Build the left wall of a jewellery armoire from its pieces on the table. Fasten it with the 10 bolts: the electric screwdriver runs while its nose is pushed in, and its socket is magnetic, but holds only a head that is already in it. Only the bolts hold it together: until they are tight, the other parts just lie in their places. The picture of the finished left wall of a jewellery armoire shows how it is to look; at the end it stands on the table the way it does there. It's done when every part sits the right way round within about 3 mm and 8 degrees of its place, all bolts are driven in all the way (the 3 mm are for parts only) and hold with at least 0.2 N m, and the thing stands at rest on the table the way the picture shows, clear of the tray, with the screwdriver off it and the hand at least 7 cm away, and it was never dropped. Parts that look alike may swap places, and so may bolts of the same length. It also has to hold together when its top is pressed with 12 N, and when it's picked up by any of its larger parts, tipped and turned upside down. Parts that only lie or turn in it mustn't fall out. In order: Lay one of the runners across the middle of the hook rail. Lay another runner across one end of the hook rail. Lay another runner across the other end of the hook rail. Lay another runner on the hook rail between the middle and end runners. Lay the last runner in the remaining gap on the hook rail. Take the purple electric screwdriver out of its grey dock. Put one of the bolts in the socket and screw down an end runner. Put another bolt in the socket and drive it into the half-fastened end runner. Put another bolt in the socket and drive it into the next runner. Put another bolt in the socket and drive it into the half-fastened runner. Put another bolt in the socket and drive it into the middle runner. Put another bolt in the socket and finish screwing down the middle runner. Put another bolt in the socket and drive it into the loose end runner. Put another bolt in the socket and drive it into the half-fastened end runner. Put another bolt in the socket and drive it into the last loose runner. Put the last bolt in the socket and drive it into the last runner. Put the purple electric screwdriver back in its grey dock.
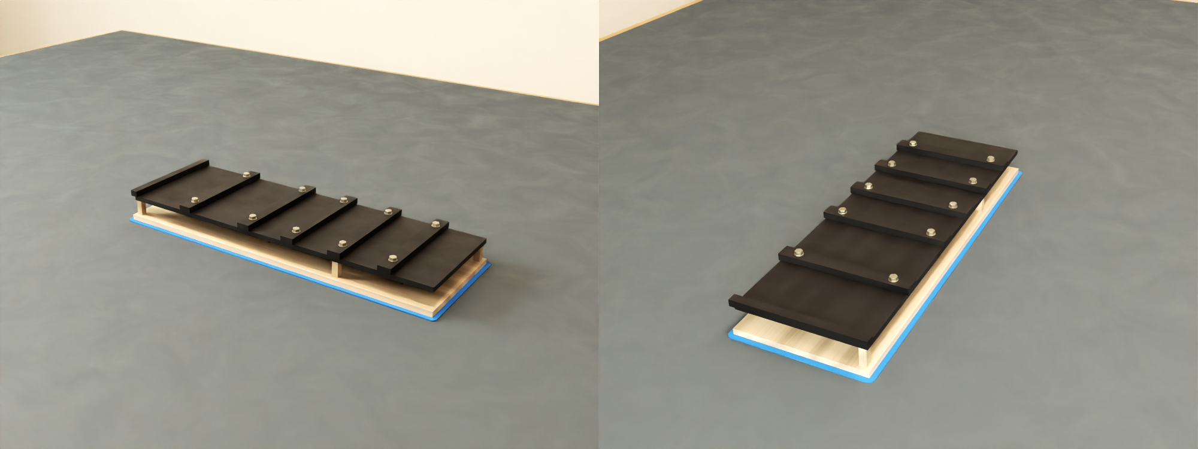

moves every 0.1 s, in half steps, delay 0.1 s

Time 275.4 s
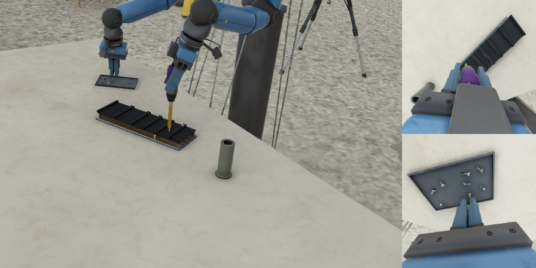C529 R434679678501598522400499507007e491595714 L490638564466594496491501600038e559595628

L503510502
L502508501
L500504500
L500502500
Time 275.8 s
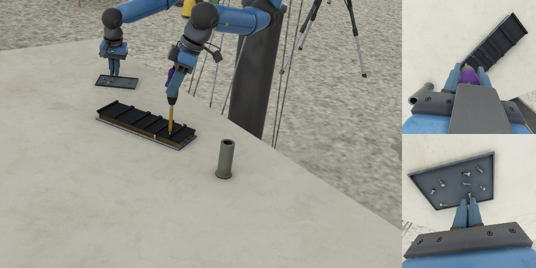C529 R434679678501598522400499507007e491595714 L490641564466594496491501600038e559595629

L502500501
L503500502
L500500503
L500500503
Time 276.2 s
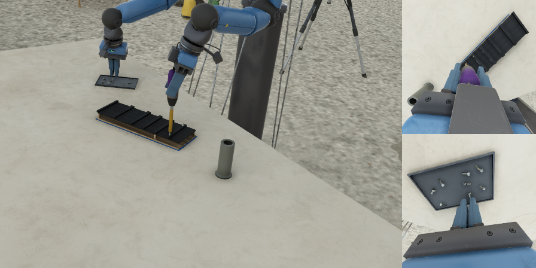C529 R434679679501598522400499507007e491595714 L491641564466594496491500600038e560595629

L502500501
hold
L502500501
hold
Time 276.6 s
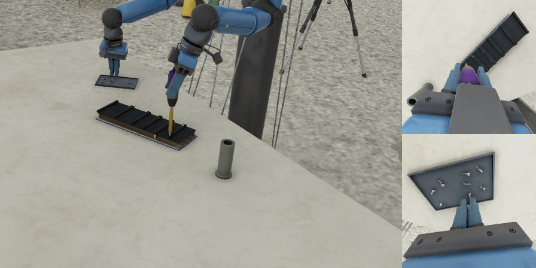C529 R434679678501598522400499507007e491595714 L491642565466594496491501600038e560595629

L502500501
L502500501
L500500500
L500500500
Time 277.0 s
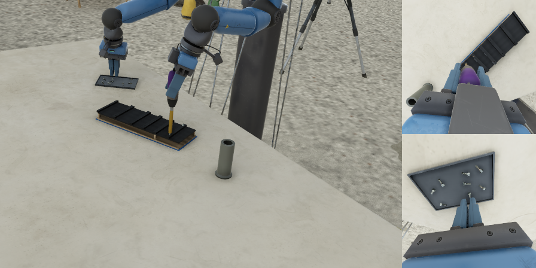C529 R434679678501598522400499507007e491595714 L491642565466594496491501600038e560595630

L500500500
hold
hold
hold
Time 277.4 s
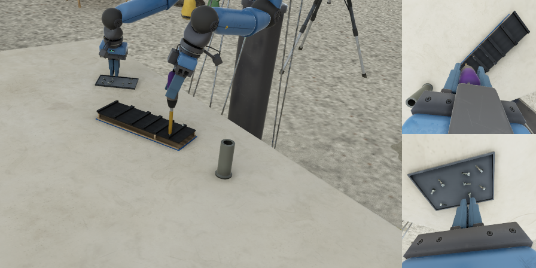C529 R434679678501598522400499507007e491595714 L490643564466594496491501600038e560595629

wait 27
R497506500500498500500 L502500501
R493512499500494500500 L499502502
R493516499 L499504502
R497516500500498500500 L502506501
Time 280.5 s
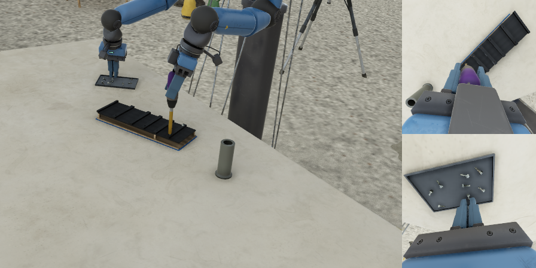C529 R433681678500598522400499504007e490594713 L490643565466594496491501600038e560595629

R500512500 L502510501
L499512502
hold
L498512499
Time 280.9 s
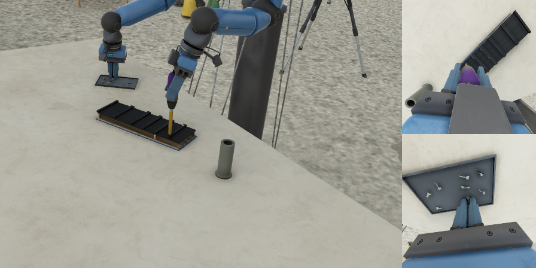C529 R433682679500598522400499504007e489594712 L490644565466594496491501600038e560595629

L501512498
L503512500
hold
L502514501
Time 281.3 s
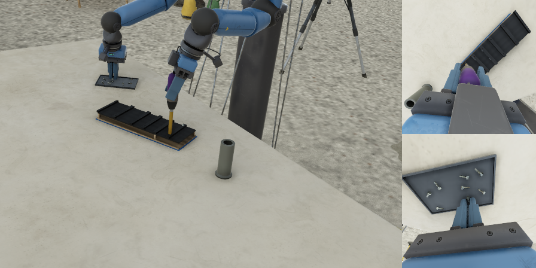C529 R433682679500598522400499504007e489594712 L491644564465594496491501600038e560595629

hold
hold
hold
hold
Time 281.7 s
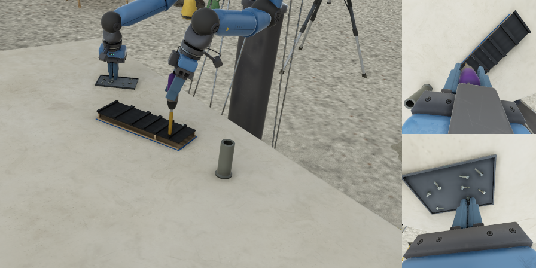C529 R433682679500598522400499504007e489594712 L491644565465594496491501600038e560595629

hold
hold
hold
hold
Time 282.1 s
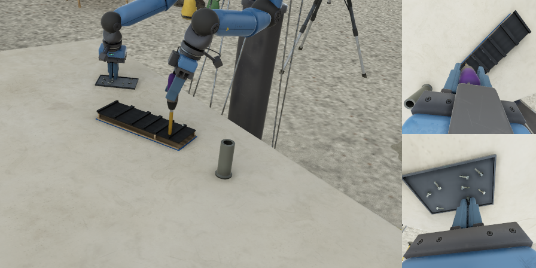C529 R433682679500598522400499504007e489594712 L491644565465594496491501600038e560595629

hold
hold
R500502500
R500500500500500500493
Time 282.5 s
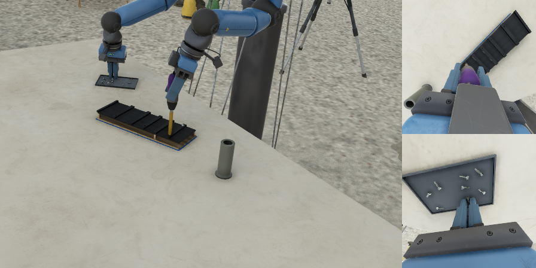C529 R433682679500598522400499504007e489594712 L491645565465594496491501600038e560595629

L500510500
hold
hold
hold
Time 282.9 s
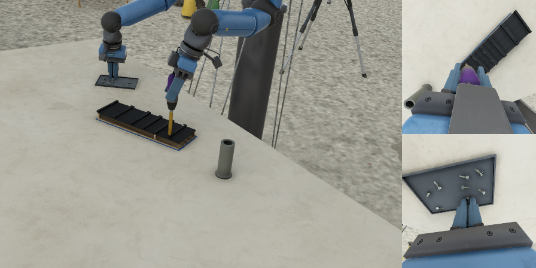C529 R433682679500598522400499504007e489594712 L491645564466594496491501600038e560595629

hold
hold
hold
hold
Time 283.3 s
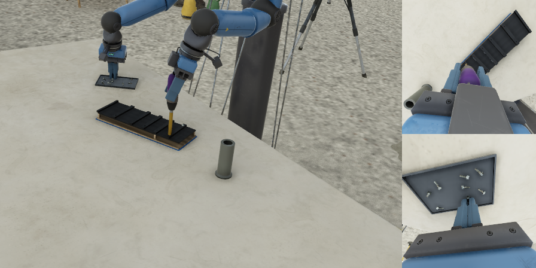C529 R433682679500598522400499504002e489594712 L491645564466594496491501600038e560595629

hold
R500498497
R501478496498498499500
R507458488493498499500
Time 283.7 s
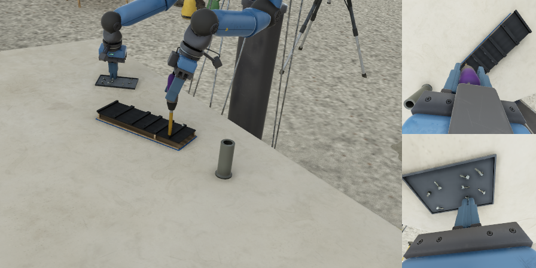C529 R433681678500598522400500503002e489594712 L490645564466594496491501600038e560595629

R526462457473490499500
R547472420451482498500
R558480398438478495500
R562484391432476493500
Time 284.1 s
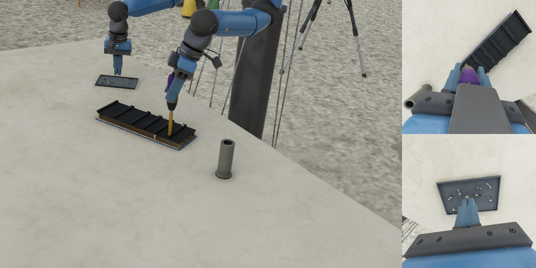C529 R440674666500600497400500494002e496595718 L490645564466594496491501600038e560595629

R563488389431476492500
R565492393431476487500
R564490398432474483500
R563484399432474480500
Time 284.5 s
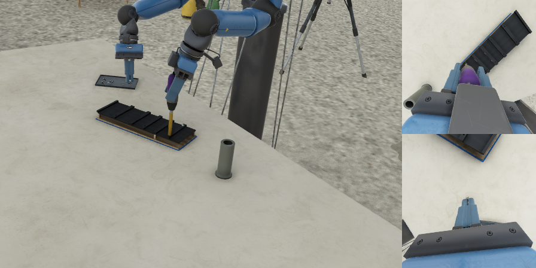C529 R454672643513586450403500475002e502595723 L491645564466594496490501600038e560595629

R566478399433476476500
R567476403438478475500
R557480413452484480500
R546488424467488484500
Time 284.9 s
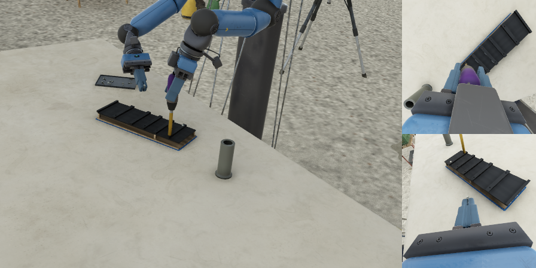C529 R468667622536552422409500458002e495595717 L490645564466594496491501600038e560595629

R537496440480492490500
R524500456491496495500
R514502475
hold
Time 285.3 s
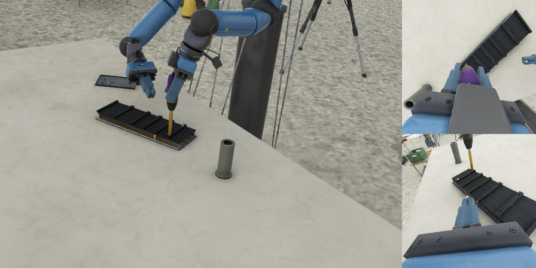C529 R475667610543539418411500453002e488594708 L490645564466594496491501600038e560595629

hold
hold
hold
L502510501
L500514500
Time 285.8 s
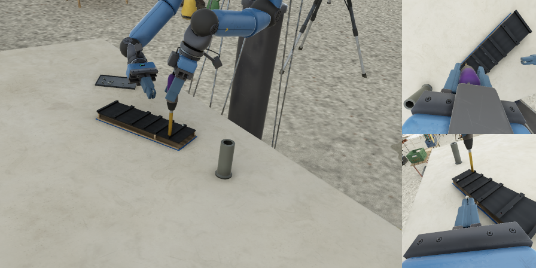C529 R475667610543539418411500453002e488594707 L490645564466594496491501600038e560595629

L500514500
L500516500
hold
hold
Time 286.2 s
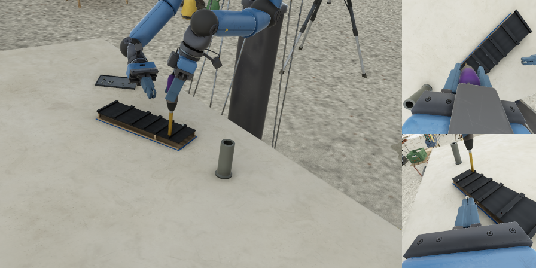C529 R475667610543539418411500453002e488594707 L490645564466594496491501600038e559595629

L502498501
L502466501
L502454501
L502466501
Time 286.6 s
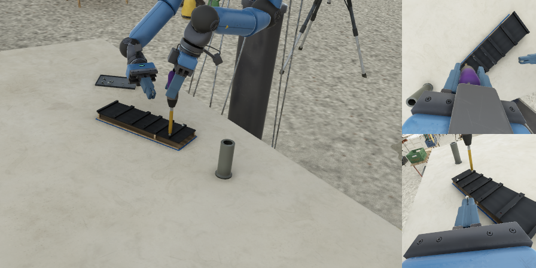C529 R475667610543539419411500453002e488594707 L491641564466594496491501600038e560595629

hold
hold
hold
hold
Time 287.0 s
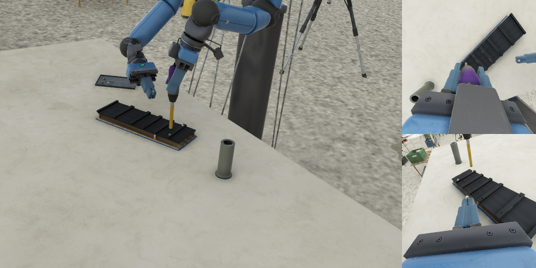C529 R475667610543539418411500453002e488594707 L491638565466594496491501600038e559595629

hold
hold
hold
L499496504
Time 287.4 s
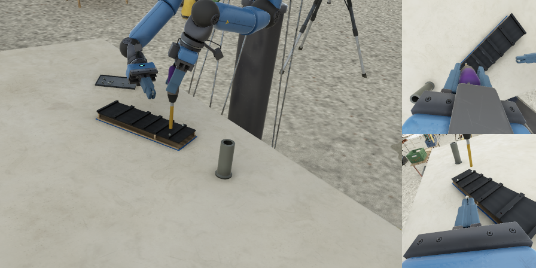C529 R475667610543539419411500453002e488594707 L491639564466594496491500600038e559595629

L491490521500494500500
L483482542500486500500
L473474568500480500500
L467466586500476500500
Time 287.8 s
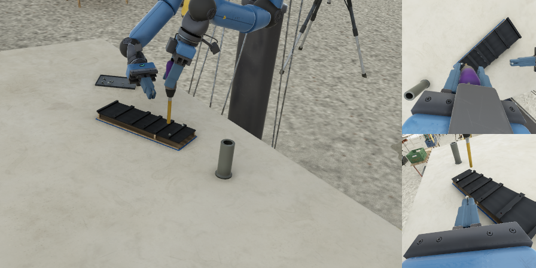C529 R475667610543539419411500453002e488594707 L488636571467594494483501599038e561595631

L465464591500472500500
L466466590502472501500
L468468587502474501500
L470472581502478501500
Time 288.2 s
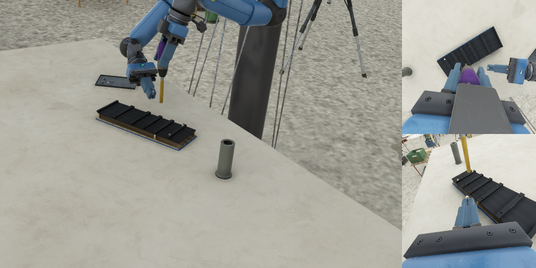C529 R475667610543539418411500453002e488594707 L480629590469594487463501593038e566595635

L475482569502484501500
L476492557
L479496547500498500500
L483498538
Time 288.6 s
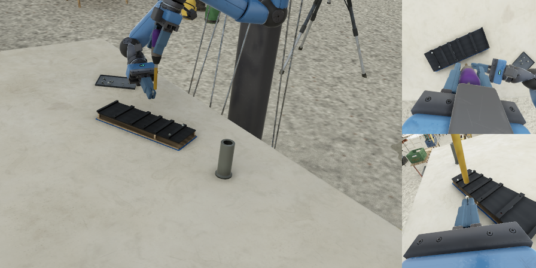C529 R475667610543539418411500453002e488594707 L475626605469594484454501589038e566595635

L491500521
hold
hold
hold
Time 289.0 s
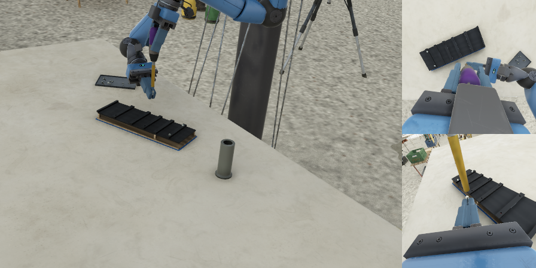C529 R475667610543539418411500453002e488594707 L473626609470594483454501589038e565595634

hold
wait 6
L500500503
L502506504
L502512504
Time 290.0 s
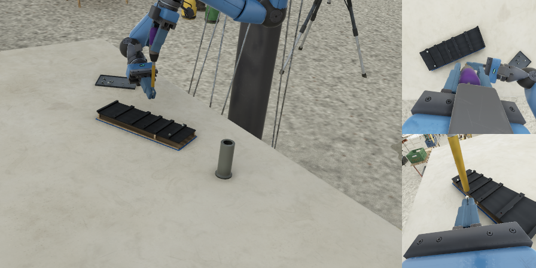C529 R475667610543539418411500453002e488594707 L473626609470594484454501589038e565595634

L502514504
R500498500 L500512503
L500508503
L502504501
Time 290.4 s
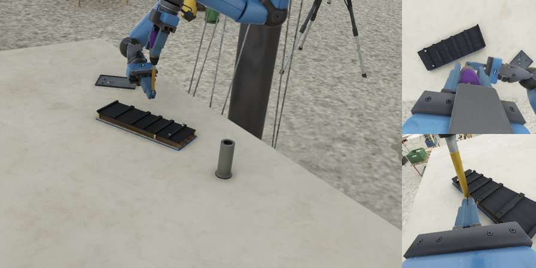C529 R475667610543539418411500453002e488594707 L473629609470594484454501589038e567595634

L502502501
hold
L503500500
hold
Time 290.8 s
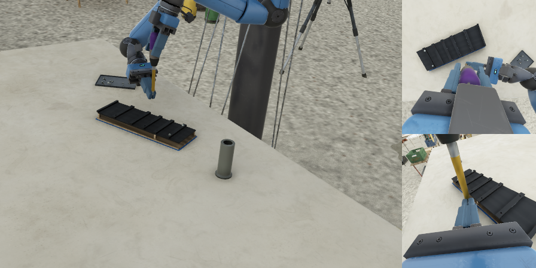C529 R475667610543539419411500453002e488594707 L473630609469594483454501589038e567595634

L501498498
L498500499
hold
hold
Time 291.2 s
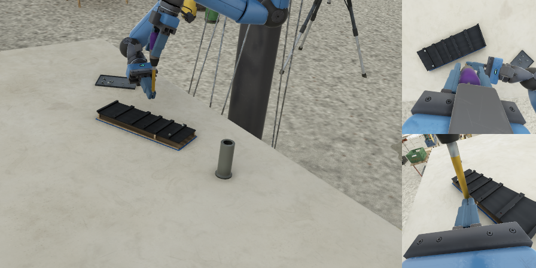C529 R475667610543539419411500454002e488594707 L473630609470594484454501589038e567595634

L498498499
L501498498
hold
L503498500
L502498501
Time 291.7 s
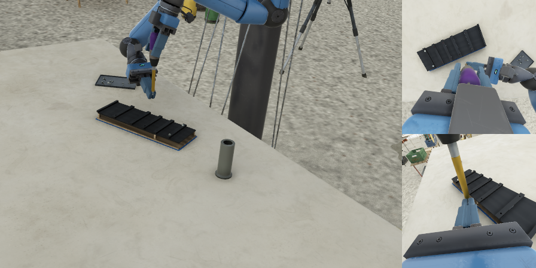C529 R475667610543539419411500453002e488594707 L473630609469594484454501589038e567595634

L500500503
hold
hold
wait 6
L500498500500504500500
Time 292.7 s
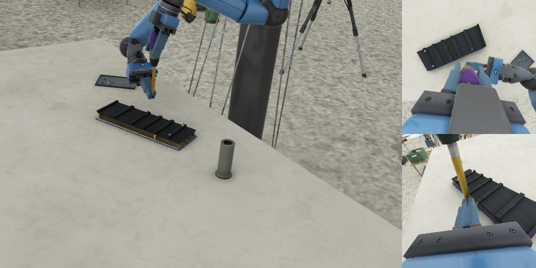C529 R475667610543539419411500453002e488594707 L473630609470594483454501589038e567595634

L500500503500514500500
L500500503500526500500
L500500503502534501500
L500498503502536501500
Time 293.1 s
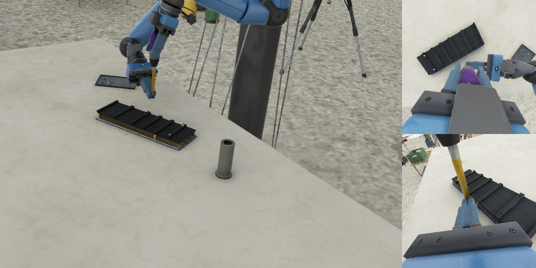C529 R475667610543539418411500453002e488594707 L473630609467594488467501594038e568595635

L501498506500536500500
L501498506500538500500
L500498503500538500500
L500496503500536500500
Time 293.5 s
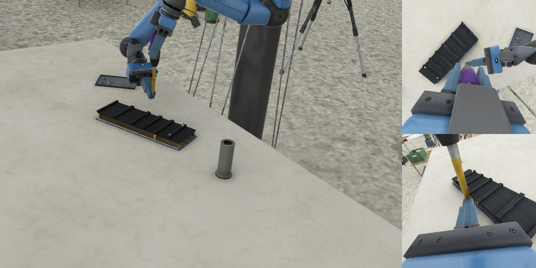C529 R475667610543539419412500453000e488594707 L473630610465594498495501600038e568595635

L500496503500536500500
L502498504501528498500
L502498501500504500500
L502500501500488500500
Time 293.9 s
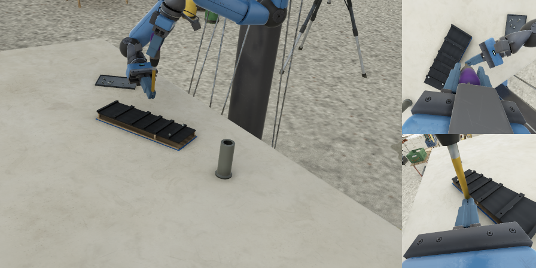C529 R475667610543539419412500453000e488594707 L473630611466594505517501598038e566595635

hold
hold
R500498500498500499500
hold
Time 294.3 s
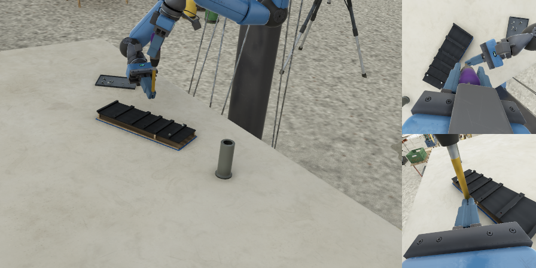C529 R475667610543539418411500454002e488594707 L473630611466594503512501599038e567595635

hold
hold
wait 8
R500500500500500500514
R500500500500500500510
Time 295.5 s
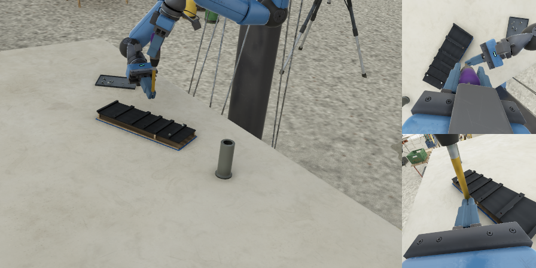C529 R475667610543539418411500453002e488594707 L473630611465594503512501599038e567595635

hold
R502500501
R499498507
R490490525
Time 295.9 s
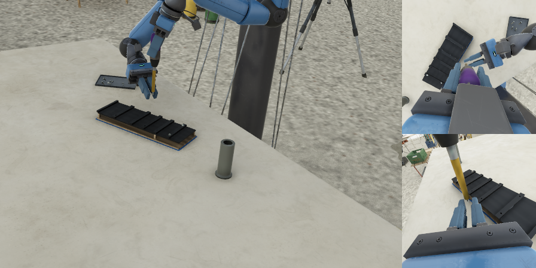C529 R475667610543539418412500453012e488594707 L473631611466594504512501599038e567595635

R477484546505496504497
R463488567519488512500 L500496500
R452500582532480520500 L504498495500498500500
R445512584544472529500 L514504478500492500500
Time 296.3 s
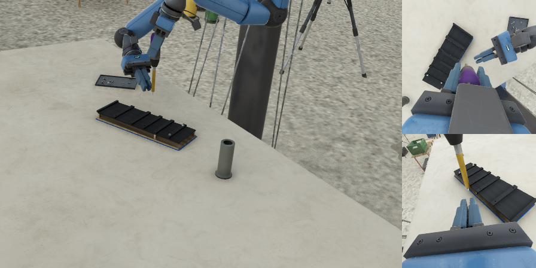C529 R469665622545549425414499448007e491595713 L473630611466594504512501599038e567595635

R438520581550468536500 L527512455500488500500
R432522581549466541500 L541516433500482500500
R431522583547466544500 L552518424500478500500
R434520583544466547500 L552516429498480499500
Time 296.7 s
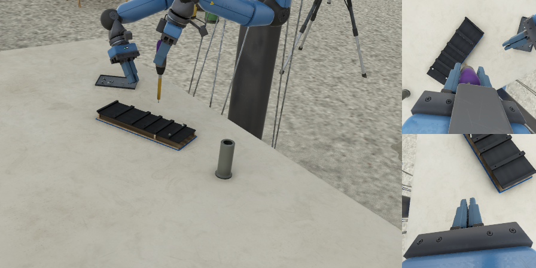C529 R455669640540581458429499429007e490594713 L480634599465594500501500600038e569595637

R434518583542466550500 L547514443498484499500
R432516584538466552500 L534512456
R431514583534466554500 L520512470498496499500
R430514577530468553500 L508506486
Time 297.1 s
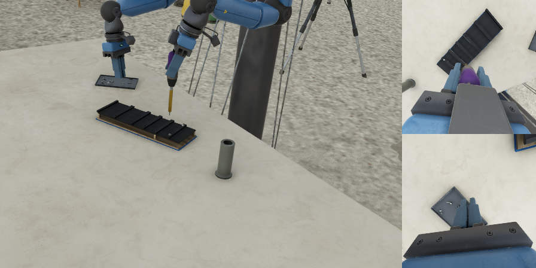C529 R441672658512599492449499414007e491595713 L489637588466594497492500600038e570594640

R438518563523474546500
R461528538514484528500
R484532518507492513500
R494520505
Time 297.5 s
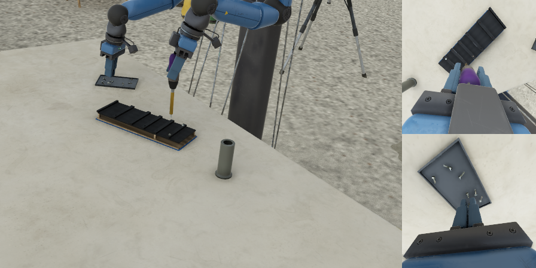C529 R430677669486599506464500407007e495595717 L490638587466594496491501600038e570594640

hold
hold
hold
R502500501
hold
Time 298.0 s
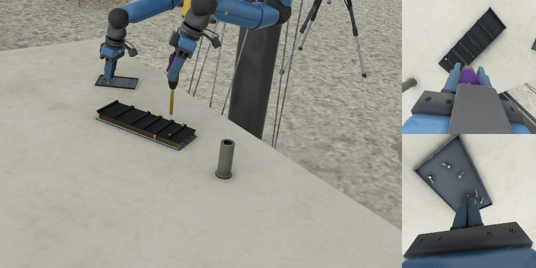C529 R429679669484599506464500407007e494595717 L490638587466594496491501600038e570594640

hold
hold
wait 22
L502500501
L502504501
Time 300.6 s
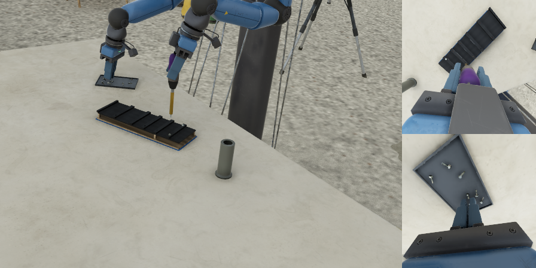C529 R429679669484599506464500407007e494595717 L490638587466594496491501600038e570594640

L502508501
L502510501
L502510501
L502506501
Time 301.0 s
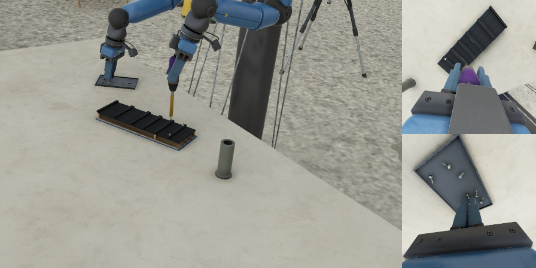C529 R429679669484599506464500407007e494595717 L490640587466594496491501600038e571594640

L500504500
L500502500
L500500500
L500500500
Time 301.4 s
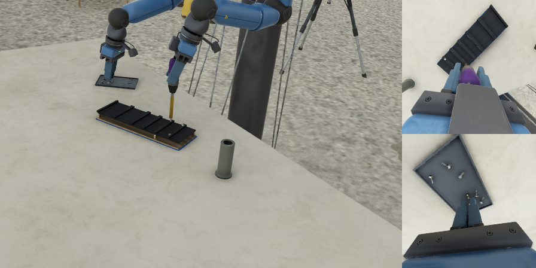C529 R429679669484599506464500407007e494595717 L490641587466594496491501600038e571594640

L500500500
L501500498
L500500497
L498500499
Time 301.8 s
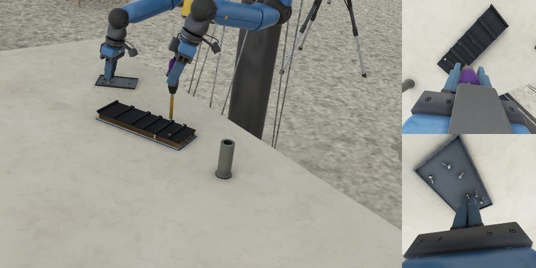C529 R429679670484599506464500407007e494595717 L490642586466594496491501600038e571594640

L498500499
L500500500
L502500501
L502500501
